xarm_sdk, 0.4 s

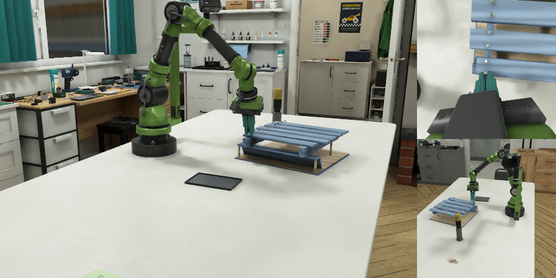R 367 34 112, -3 33 -94, 100 7 -1, 6. Camera 847 -1303 430, -42 88 -24, 90 43 0
arm.set_servo_cartesian([367.4, 34.0, 111.6, -179.5, -19.1, 93.8])
arm.set_gripper_position(55)

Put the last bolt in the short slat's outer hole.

arm.set_servo_cartesian([368.9, 34.3, 107.9, -179.5, -19.1, 93.8])
arm.set_gripper_position(1)
